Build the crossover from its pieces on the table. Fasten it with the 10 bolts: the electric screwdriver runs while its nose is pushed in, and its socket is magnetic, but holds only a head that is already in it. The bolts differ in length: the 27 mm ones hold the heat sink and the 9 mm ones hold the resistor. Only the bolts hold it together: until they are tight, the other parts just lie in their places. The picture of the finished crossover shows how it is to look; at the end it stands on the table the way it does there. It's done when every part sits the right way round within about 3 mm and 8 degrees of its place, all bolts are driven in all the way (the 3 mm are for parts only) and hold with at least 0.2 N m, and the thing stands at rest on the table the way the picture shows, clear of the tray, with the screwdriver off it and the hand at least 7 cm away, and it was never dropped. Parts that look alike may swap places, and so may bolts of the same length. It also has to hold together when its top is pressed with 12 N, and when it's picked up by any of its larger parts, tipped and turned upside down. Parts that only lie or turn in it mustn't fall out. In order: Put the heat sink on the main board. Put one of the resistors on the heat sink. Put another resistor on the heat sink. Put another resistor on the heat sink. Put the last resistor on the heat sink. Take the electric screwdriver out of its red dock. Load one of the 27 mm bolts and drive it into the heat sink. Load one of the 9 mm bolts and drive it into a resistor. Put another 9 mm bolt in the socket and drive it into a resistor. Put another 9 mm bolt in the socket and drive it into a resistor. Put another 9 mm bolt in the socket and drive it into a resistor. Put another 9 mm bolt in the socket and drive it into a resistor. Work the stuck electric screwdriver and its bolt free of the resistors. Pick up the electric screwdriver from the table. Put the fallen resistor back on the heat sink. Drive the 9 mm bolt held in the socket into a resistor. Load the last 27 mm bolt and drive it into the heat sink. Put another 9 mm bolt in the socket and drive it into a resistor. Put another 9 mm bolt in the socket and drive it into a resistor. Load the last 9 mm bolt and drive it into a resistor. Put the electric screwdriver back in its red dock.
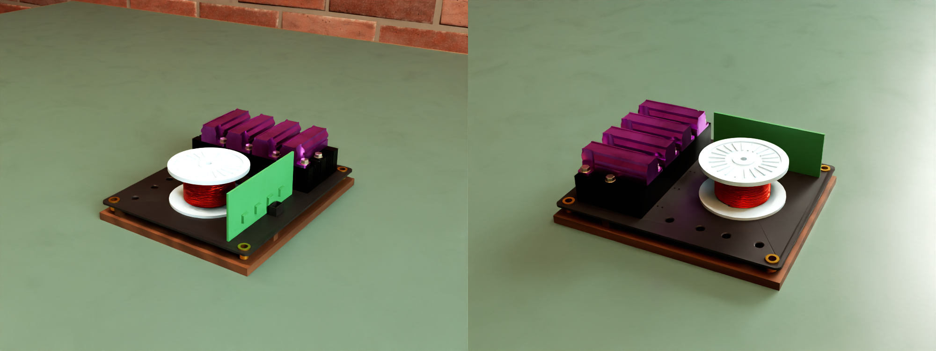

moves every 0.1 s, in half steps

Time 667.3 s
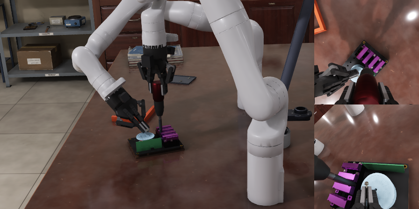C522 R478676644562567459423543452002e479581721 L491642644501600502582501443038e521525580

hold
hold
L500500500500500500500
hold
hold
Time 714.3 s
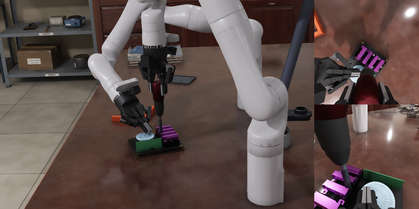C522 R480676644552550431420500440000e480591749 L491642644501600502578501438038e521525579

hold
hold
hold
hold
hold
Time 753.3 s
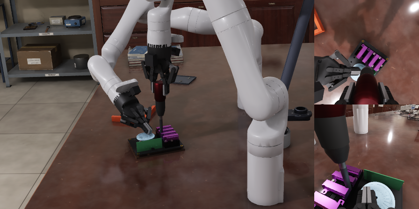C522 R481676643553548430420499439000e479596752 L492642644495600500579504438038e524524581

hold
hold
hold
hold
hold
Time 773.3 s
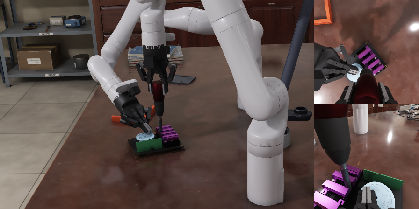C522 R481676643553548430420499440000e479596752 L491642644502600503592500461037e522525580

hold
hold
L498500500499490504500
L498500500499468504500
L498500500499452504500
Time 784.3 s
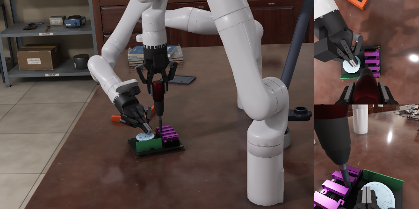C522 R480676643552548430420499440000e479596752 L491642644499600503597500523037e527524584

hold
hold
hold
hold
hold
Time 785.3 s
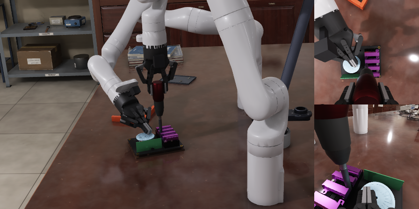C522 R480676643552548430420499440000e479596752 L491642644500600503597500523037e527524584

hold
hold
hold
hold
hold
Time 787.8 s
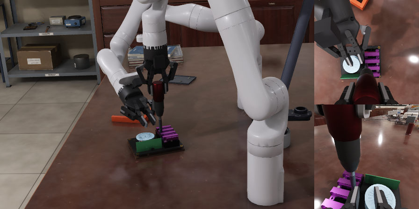C522 R482671647543543421412498452024e485593765 L491642643499600505597500523037e528523582

R522494509485524494500
R522496511485524492500
R522496509485524492500
R520496509487522494500
R517496507487518494500
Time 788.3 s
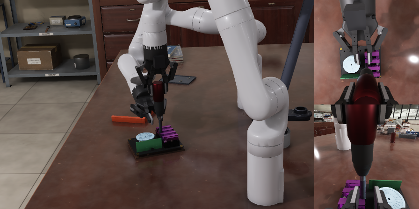C522 R488670649527530408404499472024e494604783 L491642643499600505597500523037e528523582

R513496506489514496500
R509498505493510497500
hold
R502500502
hold
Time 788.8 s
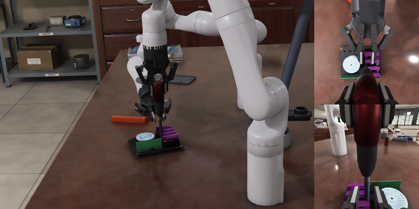C522 R490669650520525405402500479024e499611790 L491642643499600505597500523037e528523582

hold
hold
hold
hold
hold
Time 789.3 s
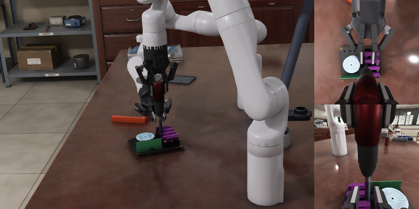C522 R490669650520525405402500479024e499611790 L491642643499600505597500523037e528523582

hold
hold
hold
hold
hold
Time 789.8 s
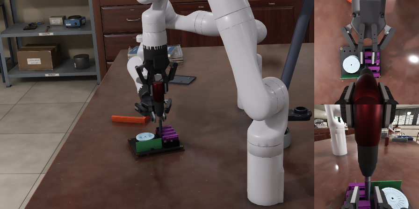C522 R490669650521525405402500479024e499611790 L491642642499600505597500523037e528523582

hold
hold
hold
hold
hold
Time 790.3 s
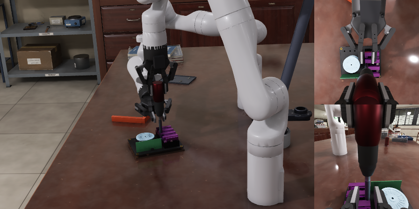C522 R490669650521525405402500479024e499611790 L491642642499600504597500523037e528523582

hold
hold
hold
hold
hold
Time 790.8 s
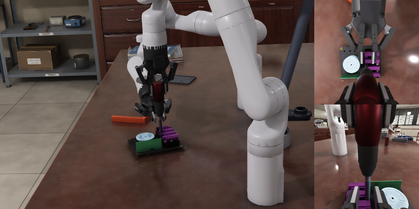C522 R490669650521525405402500479024e499611790 L491642642499600504597500523037e528523582

hold
hold
hold
hold
hold
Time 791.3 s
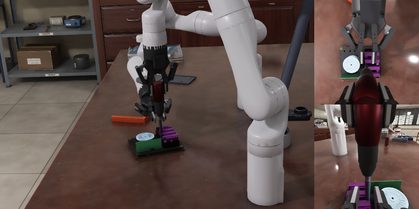C522 R490669650521525405402500479024e499611790 L491642642499600504597500523037e528523582

hold
hold
hold
hold
hold
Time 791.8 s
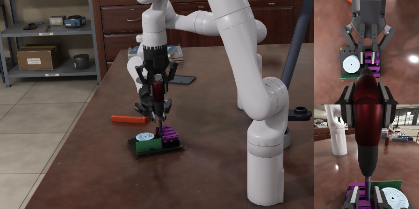C522 R490669650521525405402500479024e499611790 L491642642499600505597500523037e528523582

hold
hold
hold
hold
hold
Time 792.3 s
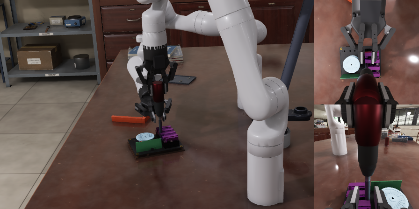C522 R490669650521525405402500479024e499611790 L491642642499600504597500523037e528523582

hold
hold
hold
hold
hold
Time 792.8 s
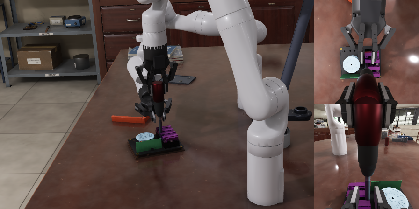C522 R490669650521525405402500479024e499611790 L491642642499600504597500523037e528523582

hold
hold
hold
hold
hold
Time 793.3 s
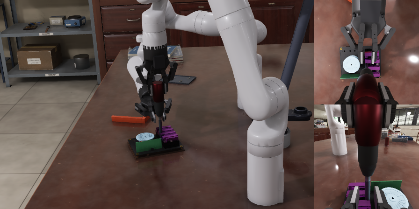C522 R490669650521525405402500479024e499611790 L491642642499600504597500523037e528523582

hold
hold
hold
hold
hold
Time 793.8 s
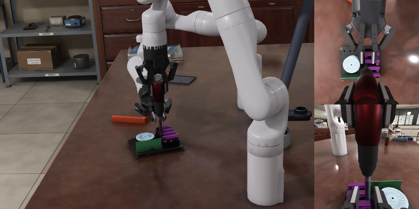C522 R490669650521525405402500479024e499611790 L491642642499600504597500523037e528523582

hold
hold
hold
hold
R500500498
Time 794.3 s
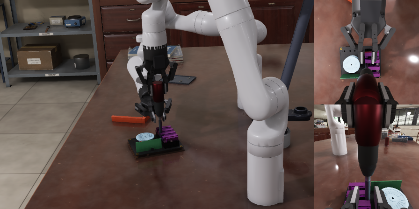C522 R490669650521525405402500479024e499611790 L491642642499600504597500523037e528523582

R501502494
R502504488
R504506483
R503508479
R505508477
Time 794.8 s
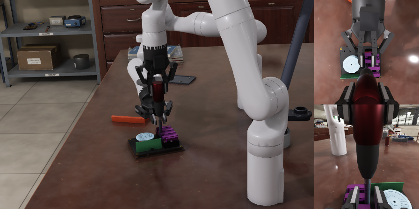C522 R490670647521525405402500479024e497613788 L491642642499600504597500523037e528523582

R505506477
R505506479
R504504483
R500504490
hold
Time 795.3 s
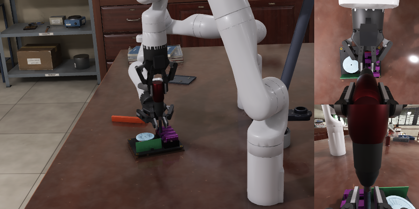C522 R491672642521525405402500479024e494615785 L491642642499600504597500523037e528523582

hold
R500500500500500500476
hold
hold
hold
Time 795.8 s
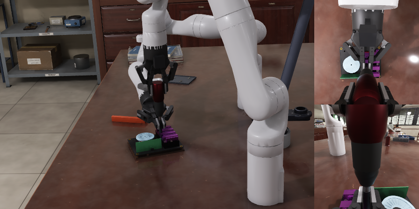C522 R491672642521525405402500479009e494616785 L491642642499600504597500523037e528523582

hold
hold
hold
hold
hold
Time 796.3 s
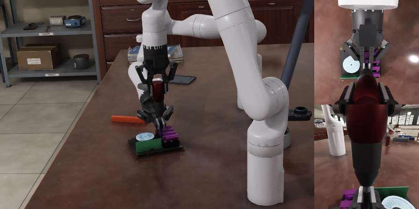C522 R491672642521525405402500479008e494616785 L491642643499600504597500523037e528523582

hold
hold
hold
hold
hold
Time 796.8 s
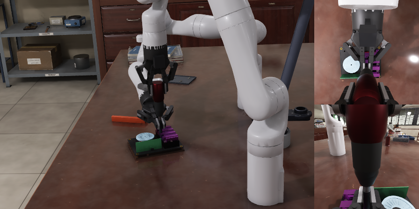C522 R491672642521525405402500479008e494616785 L491642643499600504597500523037e528523582

hold
hold
R500502500
R500506500
R500510500
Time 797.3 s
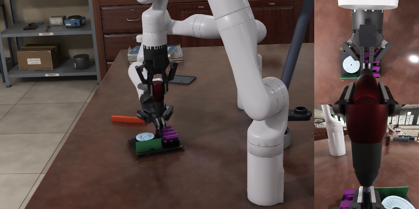C522 R491672642521524405402500479008e494616785 L491642643499600504597500523037e528523582

R500512502
R500514502500498500500
R500514502500496500500
R500514502500492500500
R500514502502486500500e479486471
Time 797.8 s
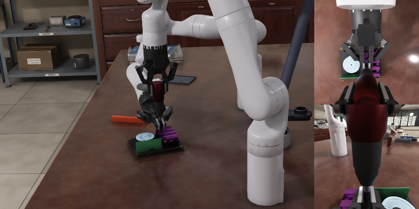C522 R491672642524523406403500475008e493616783 L491642643499600504597500523037e528523582

R502514502502480500500
R502512500502478502500
R502512500502476502500
R502512500502476502500
R502512500502476502500
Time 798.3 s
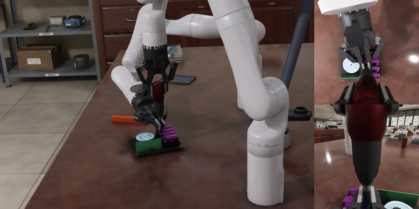C522 R491672642541523412409500458009e486612772 L491642643499600504597500523037e528523582

R502512500502476502500
R502512500502478502500
R502512500502480502500
R502510500502486502500
R502510500502490502500
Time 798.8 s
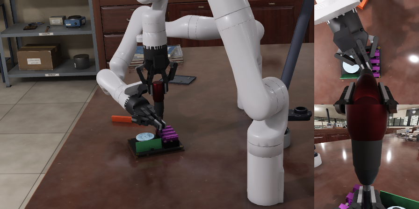C522 R491672642558524422420500440008e480612761 L491642643499600504597500523037e528523582

hold
hold
hold
hold
hold
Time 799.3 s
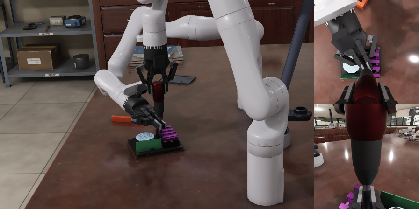C522 R491672642560524424421500438008e480612759 L491642643499600504597500523037e528523582

hold
hold
hold
hold
hold
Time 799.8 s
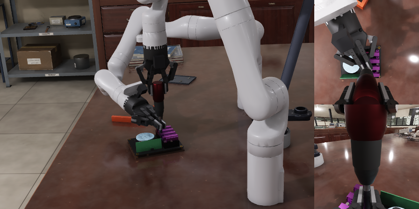C522 R491672642560524424421500438008e480612759 L491642643499600504597500523037e528523582

hold
hold
hold
hold
hold
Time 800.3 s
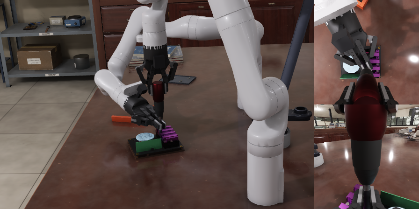C522 R491672642560524424421500438008e480612759 L491642643499600504597500523037e528523582

hold
hold
hold
hold
hold
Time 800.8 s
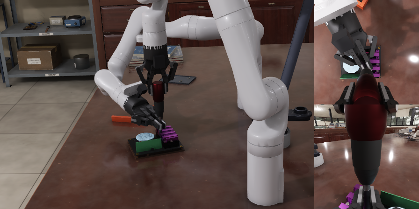C522 R491672642560524424421500438008e480612759 L491642643499600504597500523037e528523582

hold
hold
hold
hold
hold
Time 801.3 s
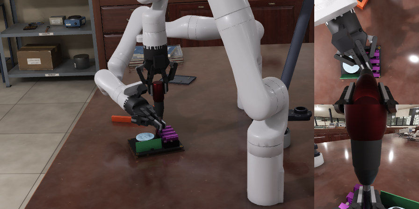C522 R491672642560524424421500438008e480612759 L491642643499600504597500523037e528523582

hold
hold
hold
hold
hold
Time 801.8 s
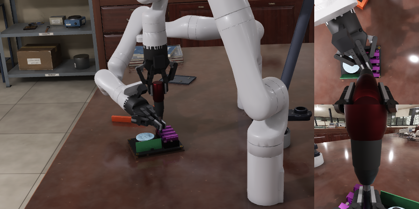C522 R491672642560524424421500438008e480612759 L491642643499600504597500523037e528523582

hold
hold
hold
hold
hold
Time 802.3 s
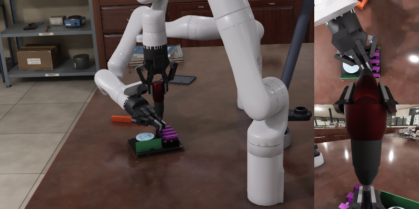C522 R491672642560524424421500438008e480612759 L491642643499600504597500523037e528523582

hold
hold
hold
hold
hold
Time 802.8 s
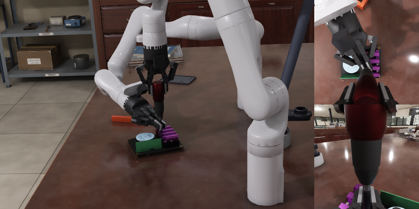C522 R491672642560524424421500438008e480612759 L491642643499600504597500523037e528523582

hold
hold
hold
hold
hold
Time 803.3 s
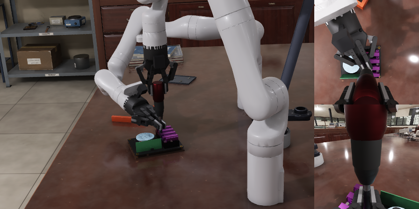C522 R491672642560524424421500438008e480612759 L491642643499600504597500523037e528523582

hold
hold
hold
hold
hold
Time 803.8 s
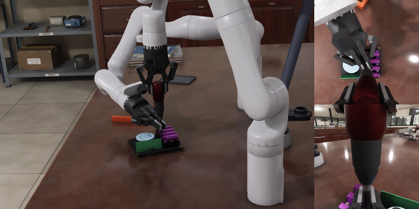C522 R491672642560524424421500438008e480612759 L491642643499600504597500523037e528523582

hold
hold
hold
hold
hold
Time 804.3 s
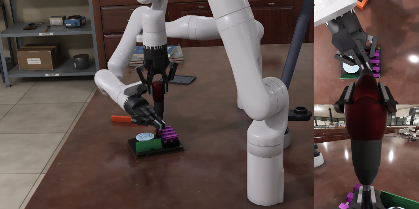C522 R491672642560524424421500438008e480612759 L491642643499600504597500523037e528523582

hold
hold
hold
hold
hold
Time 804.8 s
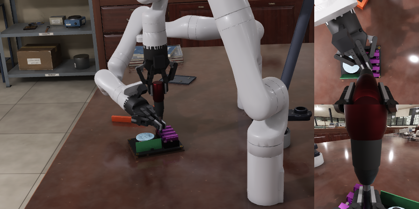C522 R491672642560524424421500438008e480612759 L491642643499600504597500523037e528523582

hold
R500508502500498500500
R500510502500496500500
R500510502500492500500
R500510502500486500500
